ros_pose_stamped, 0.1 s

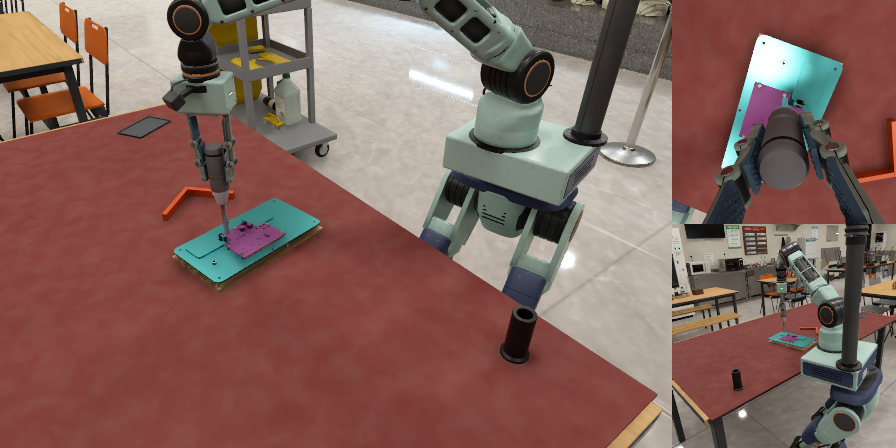R 534 -353 210, 0 1 -100, 53 -85 -1, 36. Base. Camera 1048 390 671, -63 -54 -56, -65 76 -1
pose: {position: {x: 0.5342, y: -0.3526, z: 0.2098}, orientation: {x: -0.961, y: -0.276, z: 0.001, w: 0.005}}
gripper: {position: 0.0363}
base: {forward: 0.0000, left: 0.0000, turn_left: 0.000}

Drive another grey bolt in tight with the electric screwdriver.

pose: {position: {x: 0.5341, y: -0.3524, z: 0.2112}, orientation: {x: -0.961, y: -0.277, z: 0.001, w: 0.004}}
gripper: {position: 0.0201}
base: {forward: 0.0001, left: 0.0001, turn_left: 0.000}
